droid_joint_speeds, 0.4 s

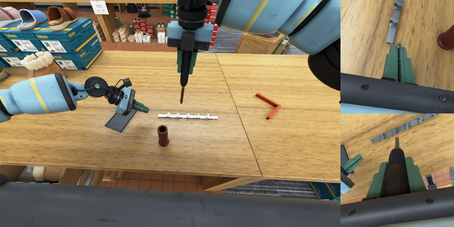R joints 134 11 -84 71 -79 102 72, 555 -29 1042, -1 1 -100, -17 -99 -1, 27. L joints 113 51 -100 100 -58 40 -62, 536 133 842, 10 -73 -68, -99 -5 -9, 2. Torso joints 366. Base. Camera 203 4 1259, 60 3 -80, 5 -100 0

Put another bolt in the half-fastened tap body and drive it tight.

[0.00, 0.00, 0.00, 0.00, 0.00, 0.00, 0.00, 1.00, -0.85, -0.41, 0.73, -0.28, 0.64, -0.34, -0.70, 1.00, 0.000, 0.000, 0.000, 0.000]
